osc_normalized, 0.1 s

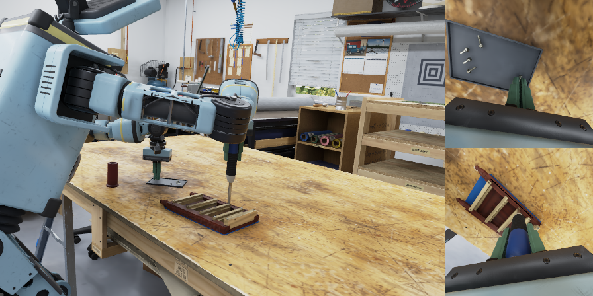R 521 -277 192, -1 0 -100, 87 -49 0, 32. L 522 163 16, 0 1 -100, -68 73 1, 2. Base. Camera -310 -1119 447, 67 72 -19, 74 -67 6

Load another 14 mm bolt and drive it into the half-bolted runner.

[-0.006, 0.000, 0.005, 0.000, 0.000, 0.000, 1.00, 0.000, 0.000, 0.025, 0.000, 0.000, 0.000, 0.94, 0.000, 0.000, 0.000]
